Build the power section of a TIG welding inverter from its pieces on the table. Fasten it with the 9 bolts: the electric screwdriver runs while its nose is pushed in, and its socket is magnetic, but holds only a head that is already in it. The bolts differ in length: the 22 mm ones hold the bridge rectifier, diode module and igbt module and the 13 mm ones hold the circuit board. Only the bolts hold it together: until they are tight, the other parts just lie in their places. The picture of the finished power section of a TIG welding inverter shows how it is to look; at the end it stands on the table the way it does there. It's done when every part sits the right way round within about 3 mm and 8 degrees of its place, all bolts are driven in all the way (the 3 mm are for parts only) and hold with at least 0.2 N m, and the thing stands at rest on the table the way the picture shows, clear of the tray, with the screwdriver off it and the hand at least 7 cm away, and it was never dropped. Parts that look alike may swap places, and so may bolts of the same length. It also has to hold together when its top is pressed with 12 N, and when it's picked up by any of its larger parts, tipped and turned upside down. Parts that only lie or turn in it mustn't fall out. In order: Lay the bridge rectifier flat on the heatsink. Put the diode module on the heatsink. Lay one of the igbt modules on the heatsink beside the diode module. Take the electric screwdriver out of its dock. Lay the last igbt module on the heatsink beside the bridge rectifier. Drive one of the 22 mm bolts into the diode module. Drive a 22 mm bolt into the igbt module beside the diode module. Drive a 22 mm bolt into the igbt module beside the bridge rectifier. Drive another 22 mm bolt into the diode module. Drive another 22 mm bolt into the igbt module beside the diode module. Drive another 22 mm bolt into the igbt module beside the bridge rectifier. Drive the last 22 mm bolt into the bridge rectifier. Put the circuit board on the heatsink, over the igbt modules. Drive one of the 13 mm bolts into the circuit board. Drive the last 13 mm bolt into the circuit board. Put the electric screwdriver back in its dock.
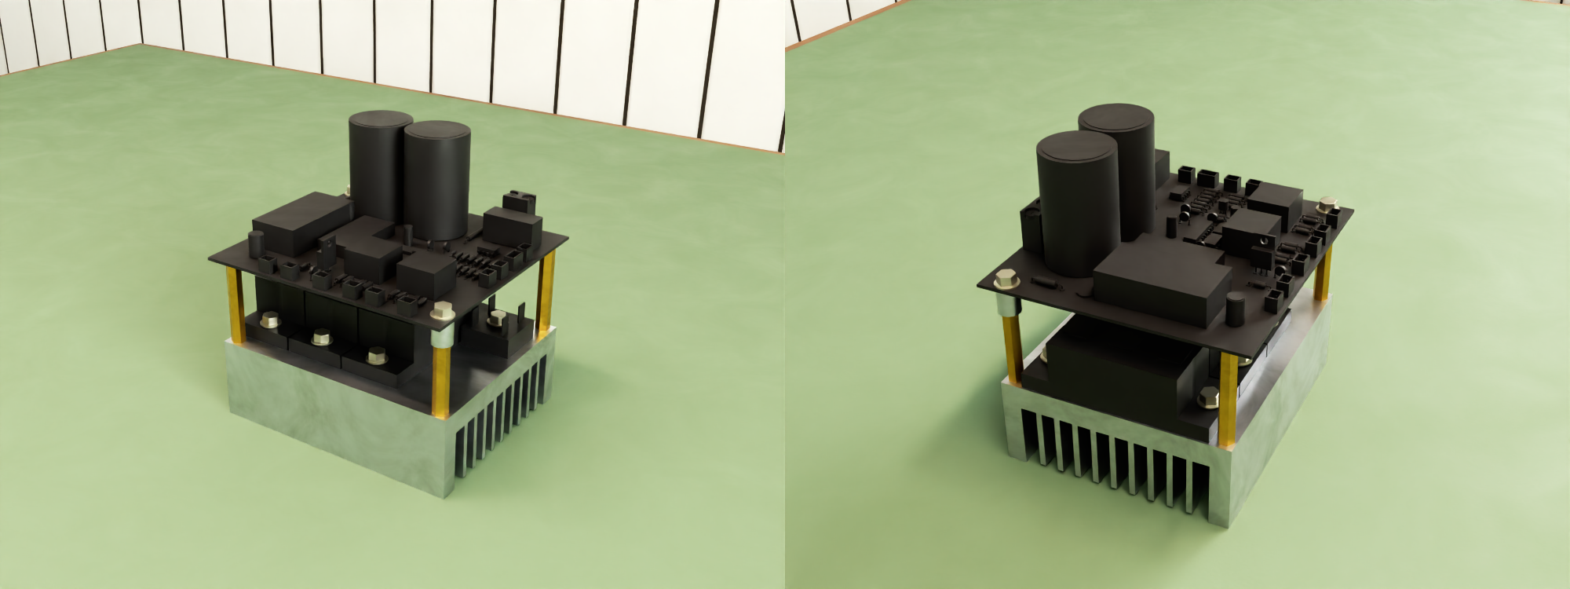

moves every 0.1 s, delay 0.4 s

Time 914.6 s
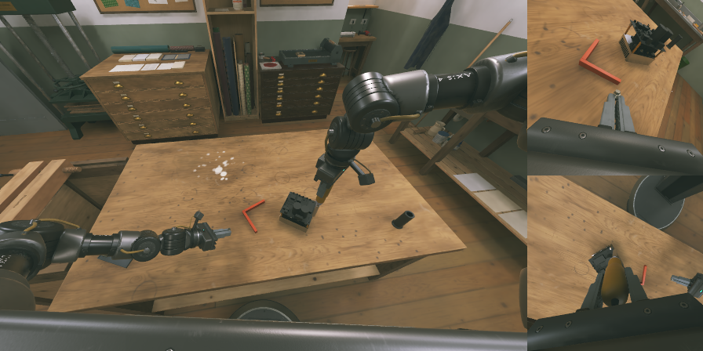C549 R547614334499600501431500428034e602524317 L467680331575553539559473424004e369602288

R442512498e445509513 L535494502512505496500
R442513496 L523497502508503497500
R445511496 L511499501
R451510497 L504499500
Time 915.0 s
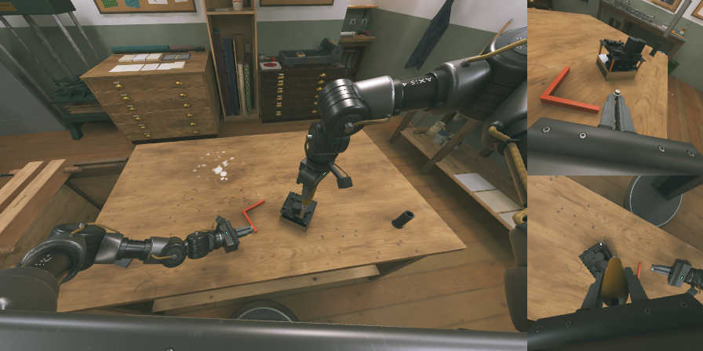C549 R534617334499600501431500428034e590526322 L490677332583535543549491413004e384614292

R464507498
R476504499e477502500
R488501500
hold
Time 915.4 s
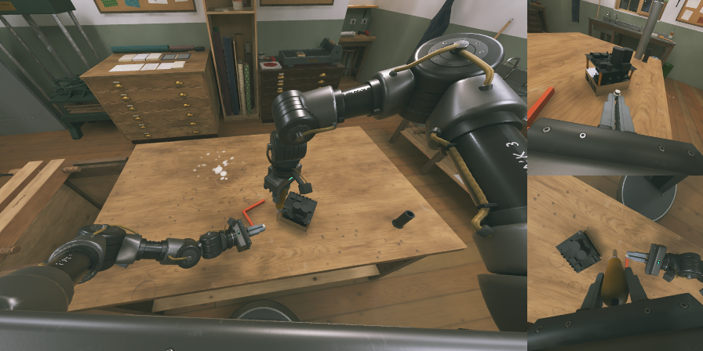C549 R511622334500600501431500428034e568530326 L501675333587526542544500410004e392619294

hold
hold
hold
hold
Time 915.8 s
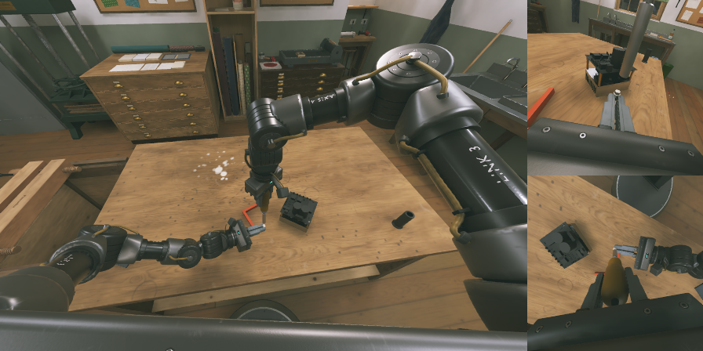C549 R500625333499600501431500428034e557533327 L501676334587526543544500410004e392619294

L500500499501500500500
hold
hold
hold
hold
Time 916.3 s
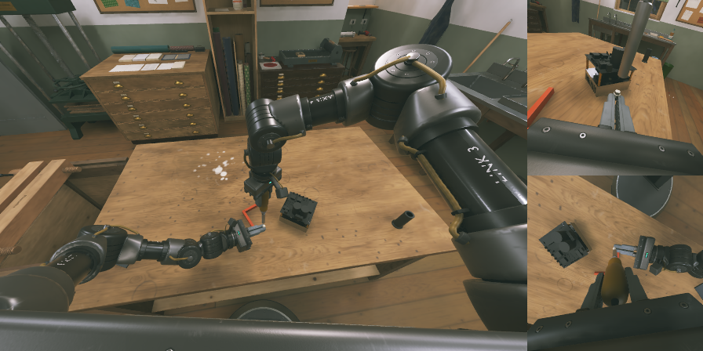C549 R500625333499600501431500428034e557533327 L501676333587526543544500410004e392619294

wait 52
R500502499
R501508499
R501513499
R501515499
R501512499
R501508499
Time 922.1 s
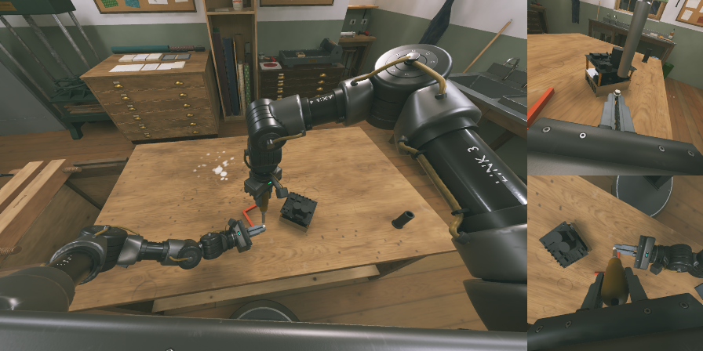C549 R500626333499600501431500428034e557533327 L501676333587526543544500410004e392619293

R500504499 L500499500
R500504499
R500503499500498500500
R501502500500495500500
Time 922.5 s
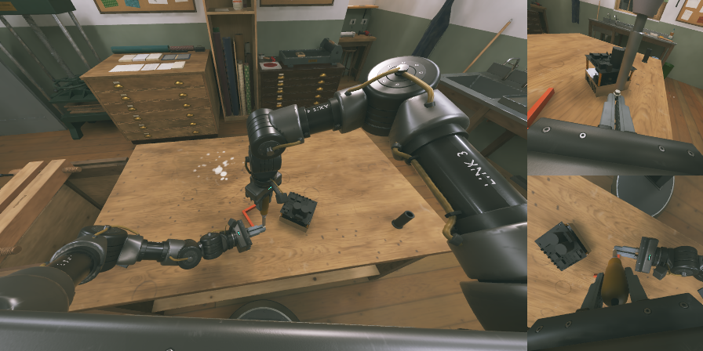C549 R500631333499600501431500428034e557537328 L501676333587526543544500410004e392619293

R501501500500489500500
R501501500500483500500
R500501500500478500500
R500501499500475500500e496493498
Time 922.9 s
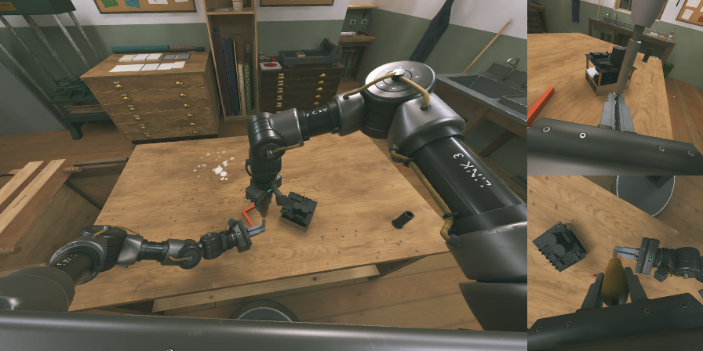C549 R500633333499600501431500428034e557539328 L501676333586527543544500410004e392619293

R500501499500474500500
R500501499500474500500
R500501500500474500500
R501501500500474500500
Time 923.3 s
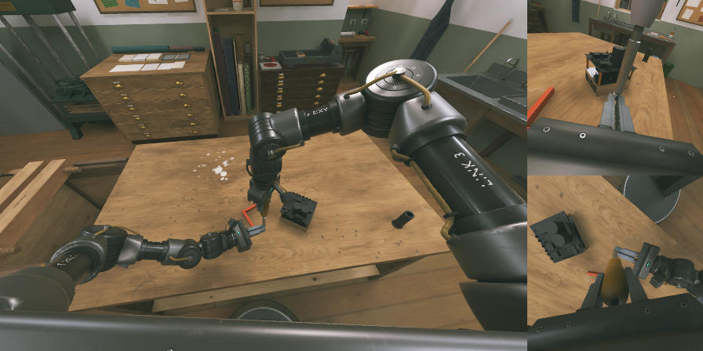C549 R501633333499600501447500415034e557538328 L501676333586527543544500410004e392619293

R501500500500474500500
R500501499500474500500
R500501499500474499500e494493498
R500501499500474499500
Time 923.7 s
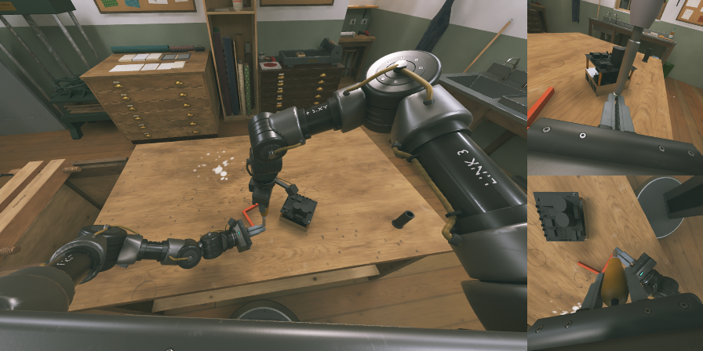C549 R501633333499600500480500402034e556535327 L501676333586527543544500410003e392619294

R500501499500475500500
R501501499500477500500
R501502499500483500500
R501502499500491500500
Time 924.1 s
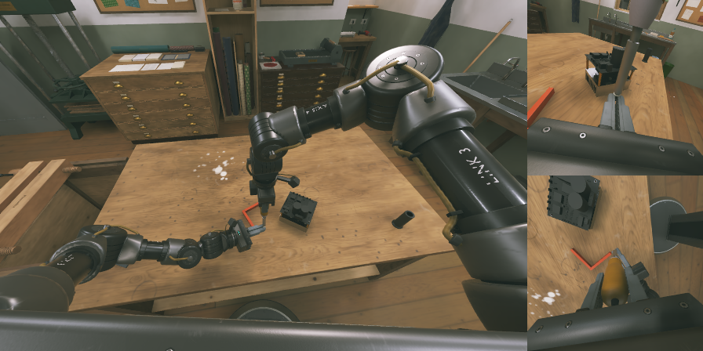C549 R501633333498600500516500401034e555533327 L501676333586527543544500410003e392619293

hold
R500502499
hold
hold
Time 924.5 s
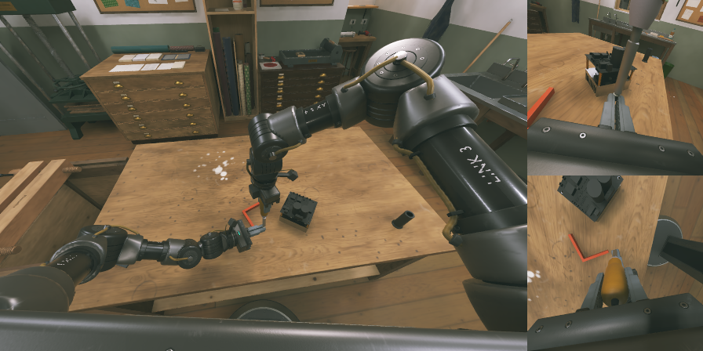C549 R501633333499600500544501410034e554531326 L501676333586527543544500410004e392619293

hold
hold
hold
hold
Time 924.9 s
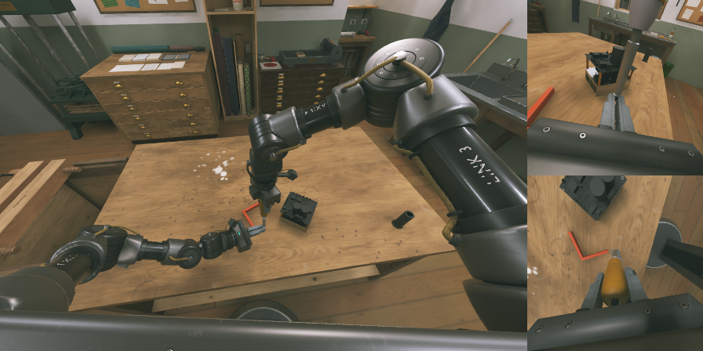C549 R501634333499600500547501412034e554531326 L501676333586527543544500410004e392619293

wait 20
R500501499
R500500499
R500500499500506500500
R500500499500514500500
R500501499499521500500e500504501
R500501500499525500500
R500501500499527500500
R500500499499528500500
R500500499500528500500
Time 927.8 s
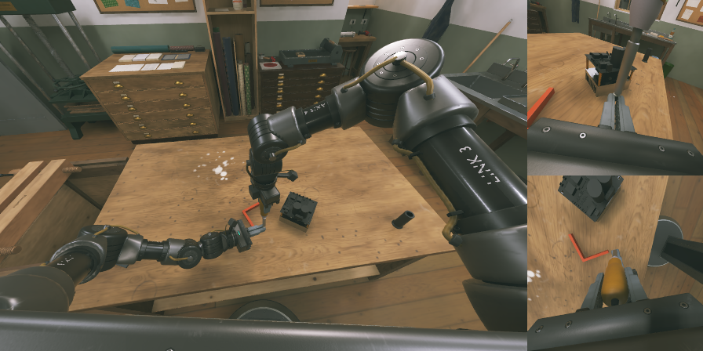C549 R501633333499600501540501408034e554532326 L501676333587526543544500410004e392619294

R501501500500528500500
R501501500499527500500
R501500501499528500500e502505501
R500500500500528500500
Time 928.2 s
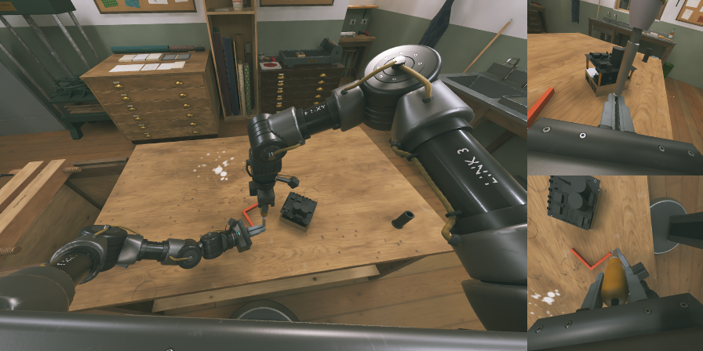C549 R500633333499600500507501400034e555534327 L501676333587526543544500410004e392619293

R500500499500527500500
R500500499500526500500
R500500500499524500500
R500501500499519500500
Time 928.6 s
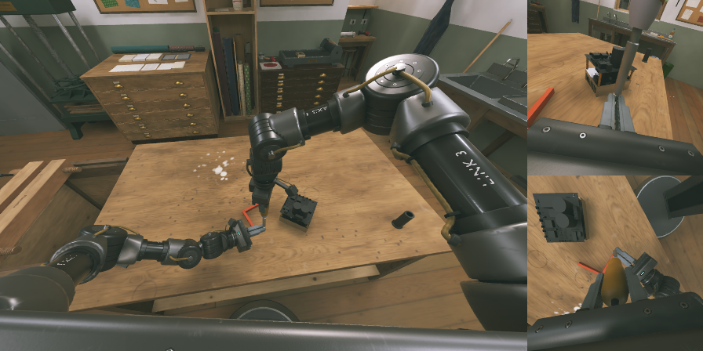C549 R501633333499600501470500405034e556536327 L501676333587526543544500410004e392619293

R500501500499510500500
R500500499500504500500
hold
hold
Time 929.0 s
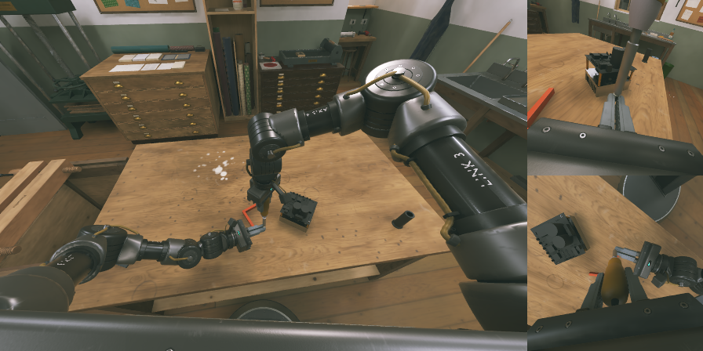C549 R501633333499600501438501422034e557538328 L501675333587526543544500410004e392619294

R500499500499500500500
hold
hold
hold
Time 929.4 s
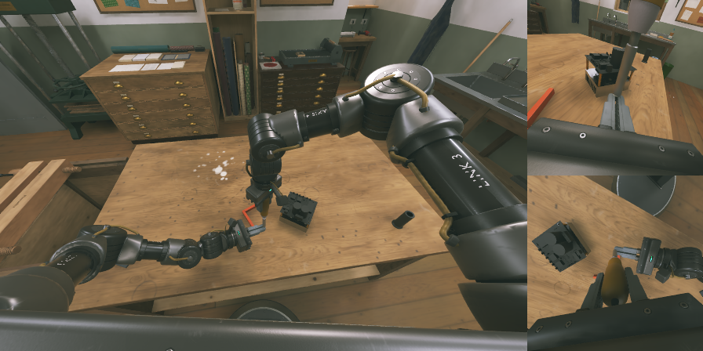C549 R501634333499600501431500428034e557539328 L501676333587526543544500410003e392619293

hold
hold
hold
hold
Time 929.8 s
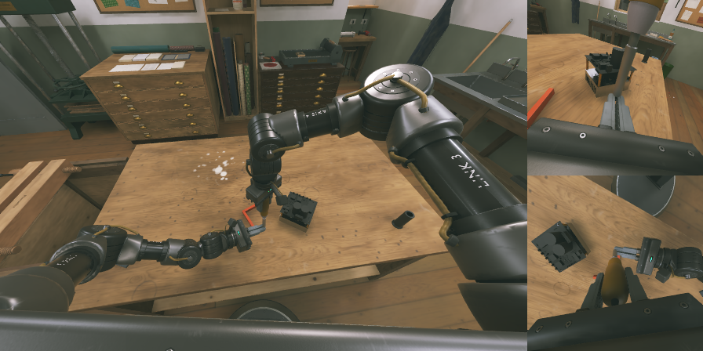C549 R501634333499600501431500428034e557540328 L501676333587526543544500410003e392619293

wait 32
L500500500500500500514
L500500500500500500507
hold
L501500499
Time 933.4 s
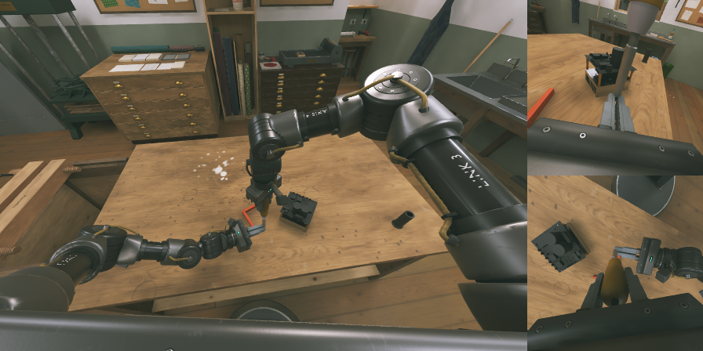C549 R501634333499600501431500428034e557540328 L501676333587526543544500410004e392619293

hold
hold
L499499499
L496499498
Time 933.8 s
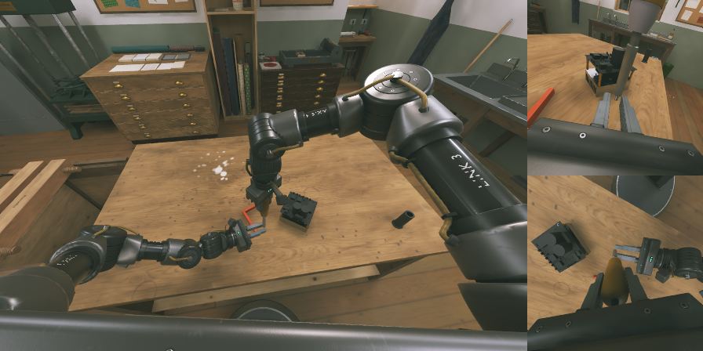C549 R501634333499600501431500428034e557540328 L501676333587526543544500410011e392619293

L490499496499500500500
R501497500 L482498494498499501500
R504494504 L471498492494498501500
R509491512e508490499 L462499491489496501500
R516490523 L454502493484494501500
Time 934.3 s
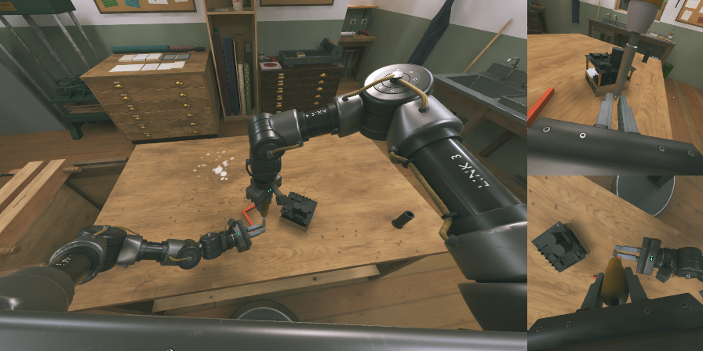C549 R501634333499600501431500428034e557540328 L501676333587526543544500410011e392619293

R523490533 L448504495479492502500e464473491
R529492541 L445506495476491502500
R532496546501500500500 L443505494475490503500
R533498548 L440507492475490503500
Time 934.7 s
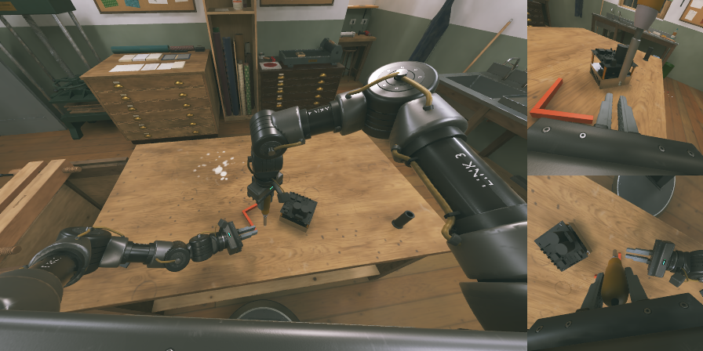C549 R502632335499600501431500428034e558538328 L490675330585530543547494412011e383615290

R531498546e507499500 L439507494476489503500
R532500546 L439509495477487503500
R532502546 L441509496478486503500
R531507543 L440509495478485504500e481473488
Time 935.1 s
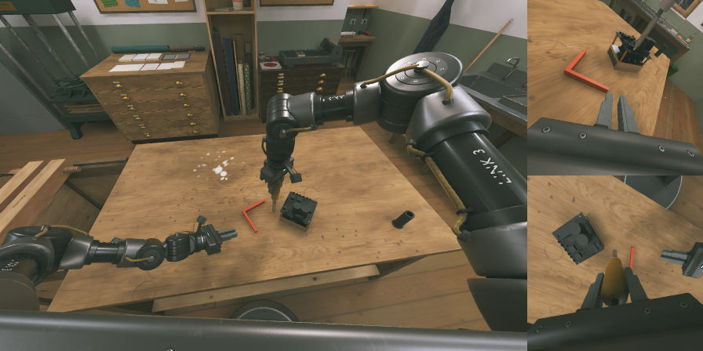C549 R513629351499600500431500428034e565536328 L469677328579546541557469424011e368603285

R525510535 L441507494478485505500
R517511523 L442507493479484505500
R509509511 L441507492479483505500
R503505503 L441506493480483505500
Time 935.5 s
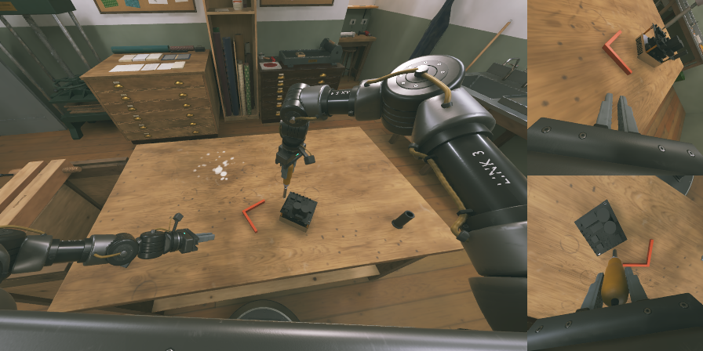C549 R526630369499600501431500428034e567537328 L445680326570561537570451448011e358592279

L441505493481482505500
L440505493482481506500
L441504492483480507500
L441505491484480508500
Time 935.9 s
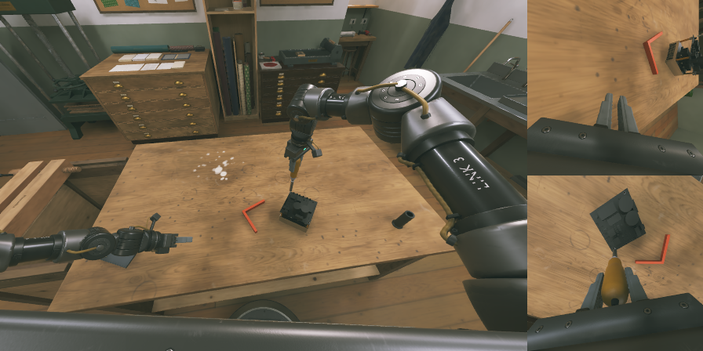C549 R533634379499600501431500428034e564542329 L421683323558575531581445481011e351582274

L440505490484479508500
L440506491485479508500e498491499
L440506492486479508500
L440507492488478509500
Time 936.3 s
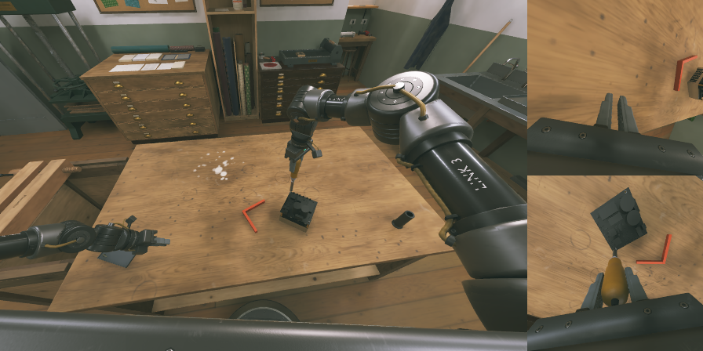C549 R533635380499600501431500428034e564543329 L398685321545586524586451516011e348576269

L440507491489477510500
L441507491490477510500
L441507493490477510500
L444507494491478510500
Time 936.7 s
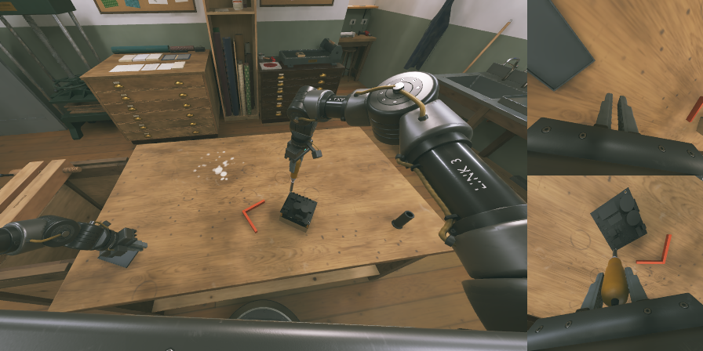C549 R533635380499600501431500428034e564543329 L374688317529594516581466549011e347573268

L450504495492481510500
L460503496493484508500
L472502497495489506500
L484501498497494504500
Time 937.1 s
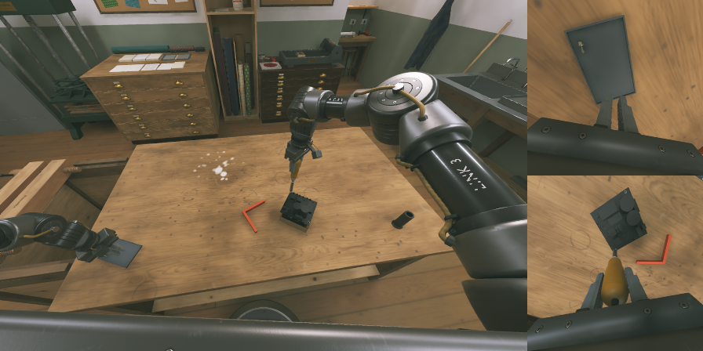C549 R533635380499600501431500428034e564543329 L350691314513599509563485576011e347574269

hold
L499500500500499501500
hold
hold
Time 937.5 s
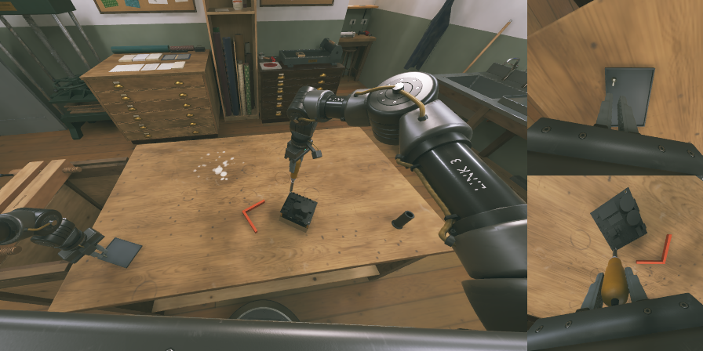C549 R533635380499600501431500428034e564543329 L333692312502600501545498589011e349577273

hold
hold
hold
hold
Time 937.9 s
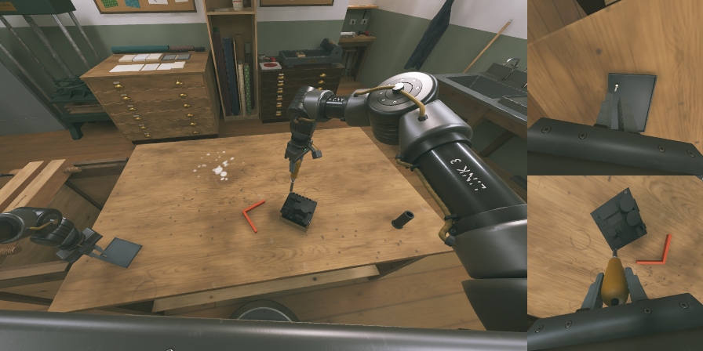C549 R533635380499600501431500428034e564543329 L331693312500600500543500590011e350577273

hold
hold
hold
hold
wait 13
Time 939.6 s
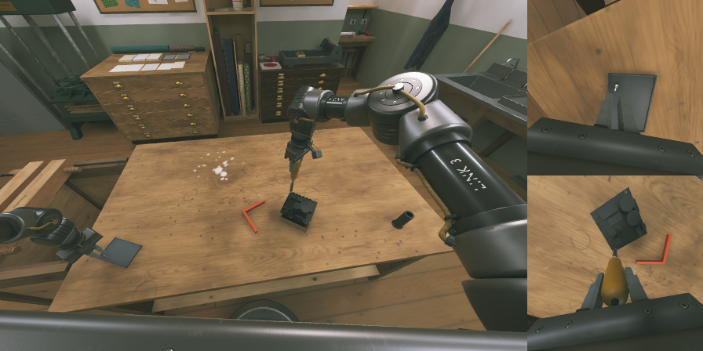C549 R533635380499600501431500428034e564543329 L331693312500600500543500590011e350577273

hold
hold
hold
hold
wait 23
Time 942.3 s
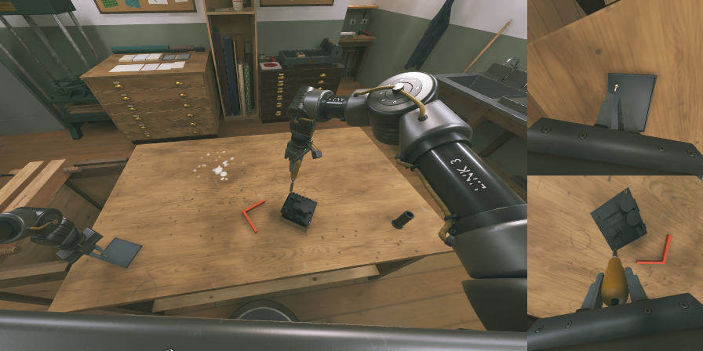C549 R533635380499600501431500428034e564543329 L331693312500600500543500590011e350577273

hold
hold
hold
hold
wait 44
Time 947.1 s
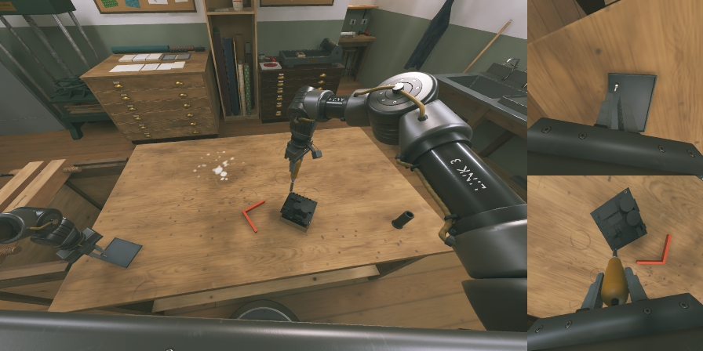C549 R533635380499600501431500428034e564543329 L331693312500600500543500590011e350577273

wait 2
R500501499 L500501499
R500502499 L500503499
R500504499 L500504499
R501503499 L500505500500499500500
R501503499 L500506500
R500503499 L500506500500499500500
R500503499 L499506499
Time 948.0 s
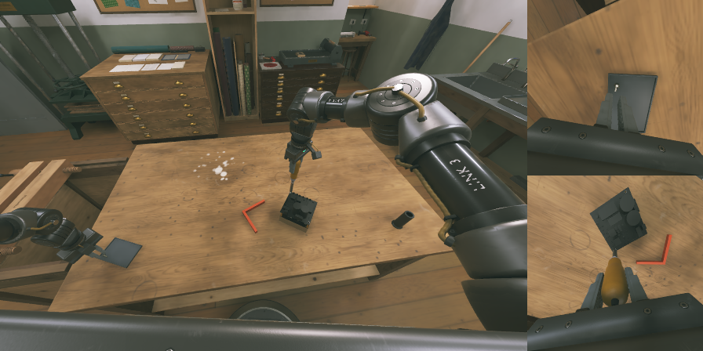C549 R533636379499600501431500428034e564544329 L331693312500600500543500590011e350578273

R500502499 L500506500500499500500
L501506500
L502506500
L501506500
